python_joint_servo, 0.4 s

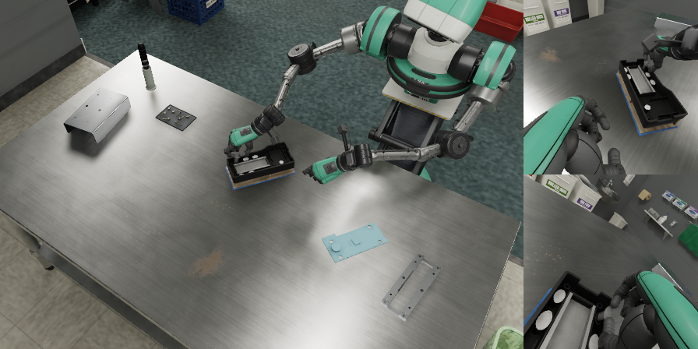R joints 51 55 -44 83 17 -67 69, 640 -462 69, 18 -16 -97, 72 -65 25, 6, tips 17 32 106, 18 62 107, 7 44 69, -10 41 62, -21 40 56. L joints 68 -2 -48 59 66 -67 22, 564 -168 123, -43 -43 -79, -82 55 15, 16, tips 17 -25 107, 17 -69 108, 6 -43 74, -9 -40 66, -22 -39 60. Torso joints 210. Base. Camera 1529 248 1349, -53 -35 -77, -55 83 -1
right.servo_j([0.897, 0.952, -0.760, 1.454, 0.304, -1.174, 1.203])
right.gripper.move(0.006)
right.move_thumb(0.017, 0.032, 0.106)
right.move_index(0.018, 0.062, 0.107)
right.move_middle(0.007, 0.044, 0.069)
right.move_ring(-0.010, 0.041, 0.062)
right.move_little(-0.021, 0.040, 0.056)
left.servo_j([1.193, -0.031, -0.846, 1.029, 1.153, -1.178, 0.378])
left.gripper.move(0.016)
left.move_thumb(0.017, -0.025, 0.107)
left.move_index(0.017, -0.069, 0.108)
left.move_middle(0.006, -0.043, 0.074)
left.move_ring(-0.009, -0.040, 0.066)
left.move_little(-0.022, -0.039, 0.060)
torso.move(0.210)
base.move(0.000, 0.000, 0.000)

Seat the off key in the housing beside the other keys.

right.servo_j([0.890, 0.954, -0.758, 1.467, 0.303, -1.183, 1.213])
right.gripper.move(0.003)
right.move_thumb(0.017, 0.034, 0.106)
right.move_index(0.018, 0.060, 0.107)
left.move_index(0.017, -0.068, 0.108)
left.move_ring(-0.010, -0.040, 0.066)
left.move_little(-0.021, -0.039, 0.060)
